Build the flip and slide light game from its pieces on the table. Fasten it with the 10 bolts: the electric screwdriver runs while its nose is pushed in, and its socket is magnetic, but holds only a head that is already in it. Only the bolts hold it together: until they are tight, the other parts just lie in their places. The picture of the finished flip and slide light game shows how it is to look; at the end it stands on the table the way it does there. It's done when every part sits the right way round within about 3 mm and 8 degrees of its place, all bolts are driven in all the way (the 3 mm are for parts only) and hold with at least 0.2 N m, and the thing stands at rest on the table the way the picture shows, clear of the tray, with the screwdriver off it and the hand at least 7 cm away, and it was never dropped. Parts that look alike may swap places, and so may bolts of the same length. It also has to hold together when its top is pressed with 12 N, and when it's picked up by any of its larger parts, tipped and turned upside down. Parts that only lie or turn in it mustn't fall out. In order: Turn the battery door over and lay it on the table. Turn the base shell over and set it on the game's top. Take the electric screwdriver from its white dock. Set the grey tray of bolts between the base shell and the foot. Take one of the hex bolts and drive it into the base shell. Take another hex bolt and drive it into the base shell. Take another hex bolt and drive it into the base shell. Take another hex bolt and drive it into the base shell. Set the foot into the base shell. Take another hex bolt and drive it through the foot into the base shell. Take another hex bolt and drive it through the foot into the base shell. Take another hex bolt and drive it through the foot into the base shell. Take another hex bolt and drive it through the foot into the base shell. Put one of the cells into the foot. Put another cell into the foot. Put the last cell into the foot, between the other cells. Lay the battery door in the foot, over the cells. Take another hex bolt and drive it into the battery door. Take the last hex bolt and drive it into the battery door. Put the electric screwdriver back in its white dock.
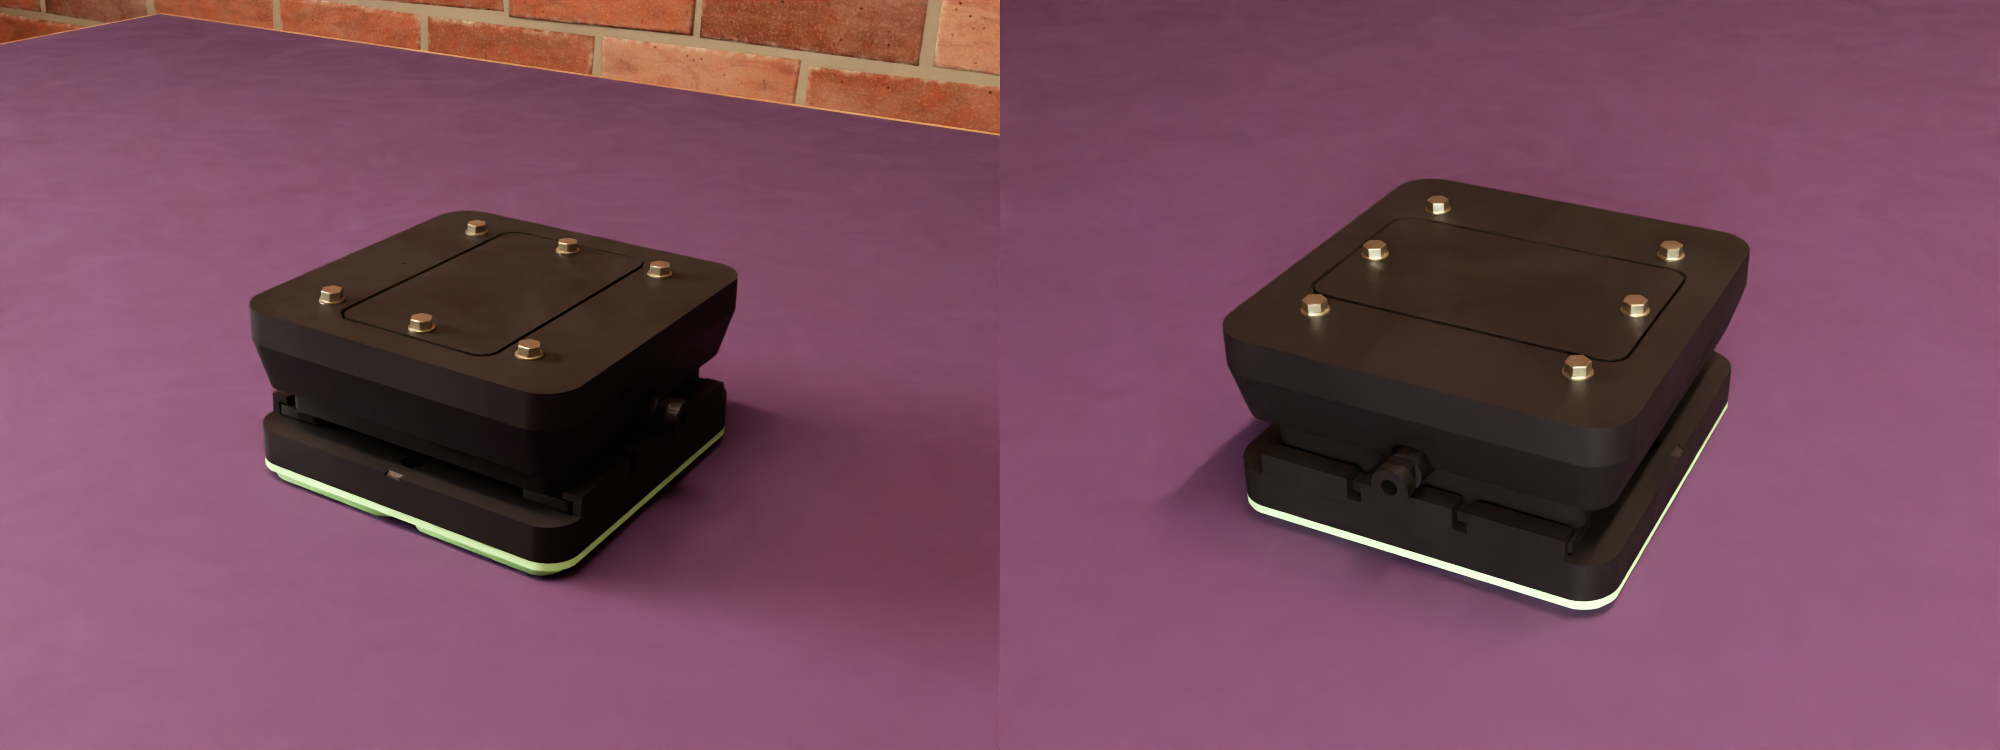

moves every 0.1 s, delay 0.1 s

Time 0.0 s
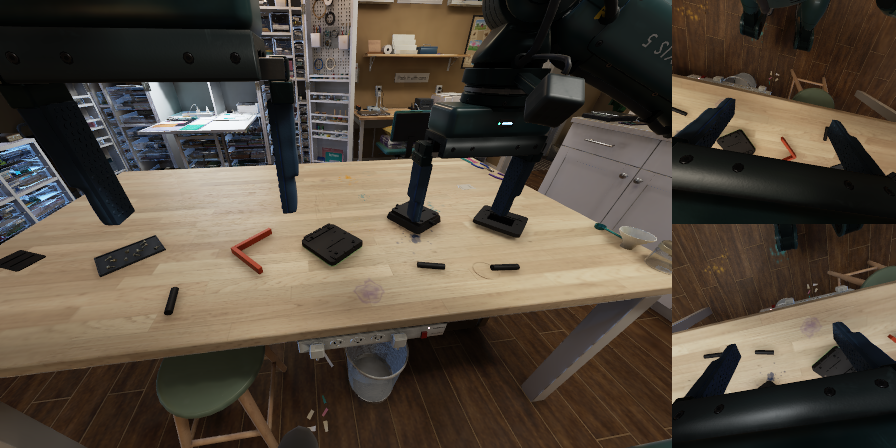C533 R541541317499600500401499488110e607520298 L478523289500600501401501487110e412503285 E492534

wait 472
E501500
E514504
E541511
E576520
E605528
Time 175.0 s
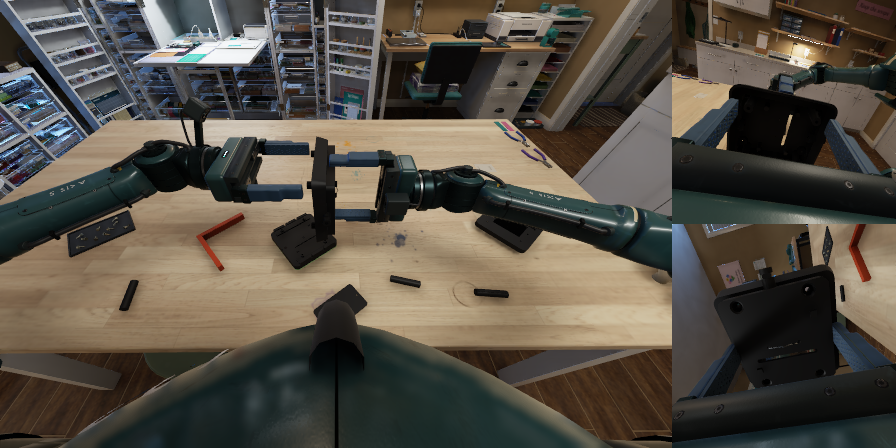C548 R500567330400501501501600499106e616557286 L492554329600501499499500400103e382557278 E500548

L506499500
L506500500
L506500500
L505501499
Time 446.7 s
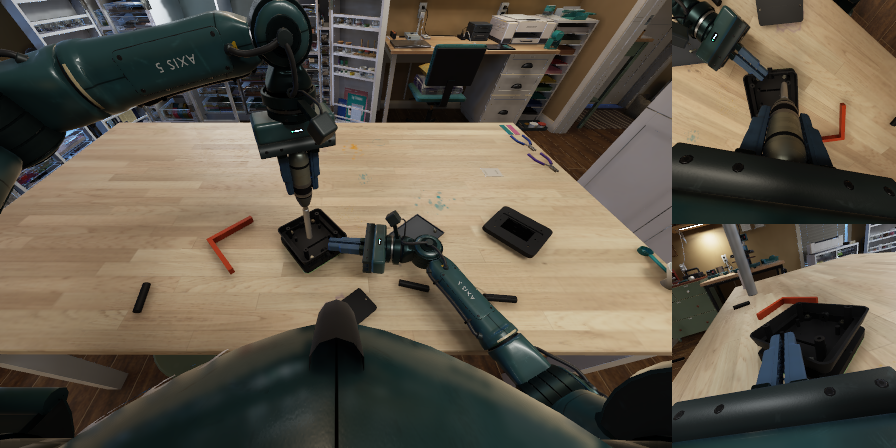C548 R499613339402510519519501598004e584608260 L487567333501600500406501467033e418526309 E500548

L468487495
L459492494
L454496493
L453498493
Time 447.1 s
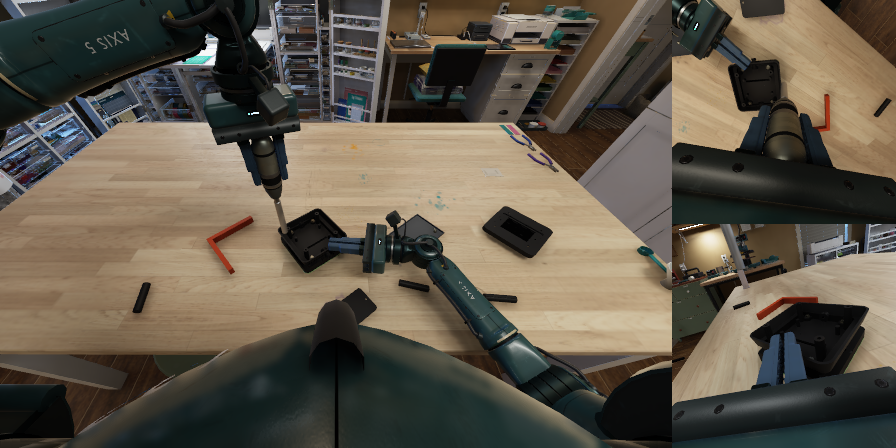C548 R499613339402510519519501598004e584608260 L473561330501600501406501467033e408524304 E500548

L455499493
L458499492
L459500491
L457501493
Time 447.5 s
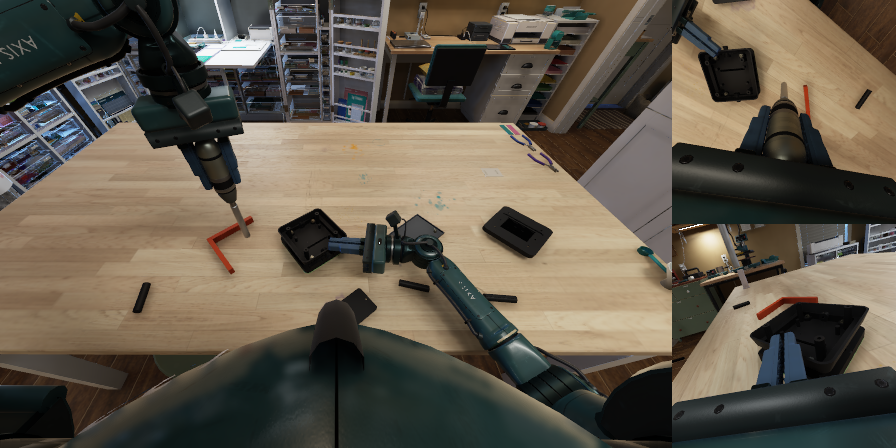C548 R499613339402510519519501598004e584608260 L455561327501600500406501467033e393527294 E500548

L456500494e474503470
L457500494
L458500495
L458502496
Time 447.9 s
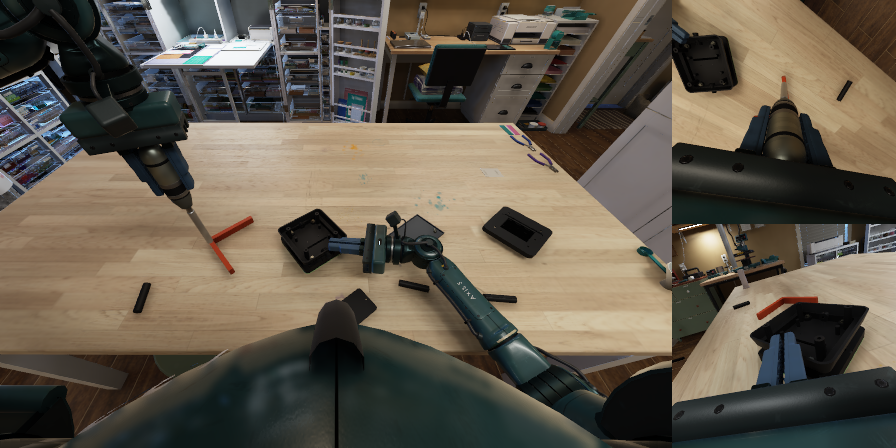C548 R499613339402510519519501598004e584608260 L437561324501600500406501467033e382529282 E500548

L465503496
L475504495
L487504497
L494504499
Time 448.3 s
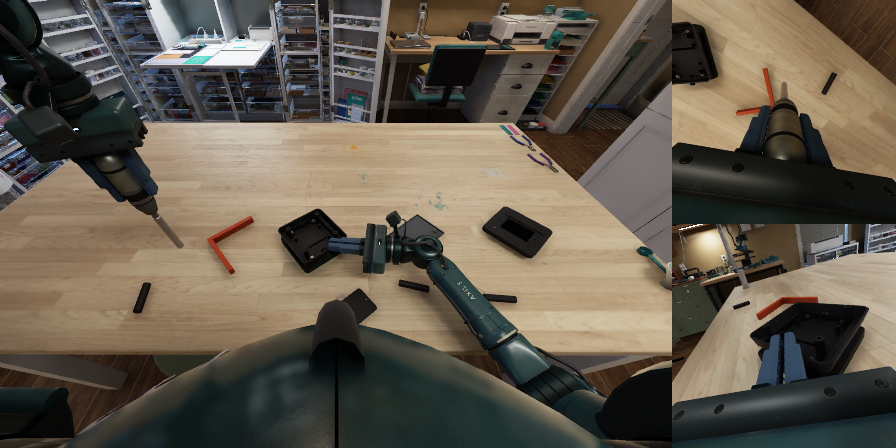C548 R499613339402510519519501598004e584608260 L424563322501600500406501467033e376532271 E500548

L499503500
hold
hold
hold
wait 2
